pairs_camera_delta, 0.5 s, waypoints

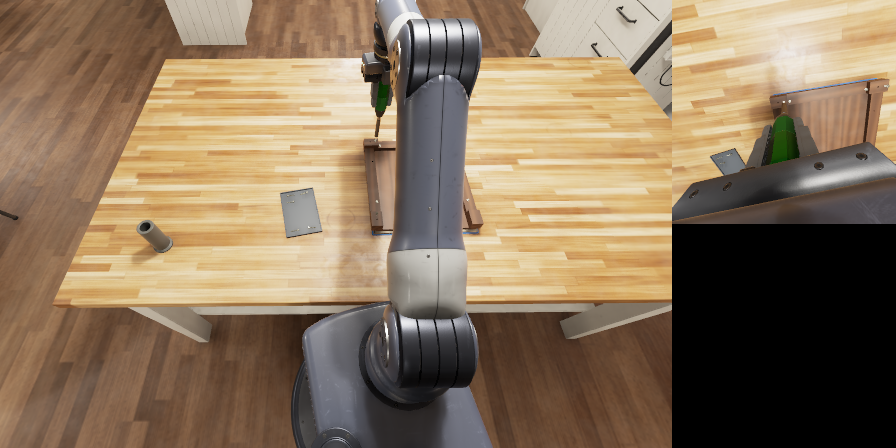R 119 -324 820, 0 52 86, 99 -13 8, 30. Base. Camera 1481, 0 -51 -86

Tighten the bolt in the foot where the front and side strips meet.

position x=-1 y=+3 z=+7 rotation rx=-0.1 ry=+0.0 rz=+0.0 grip=-30 | base forward=+0 left=+0 turn_left=+0.0
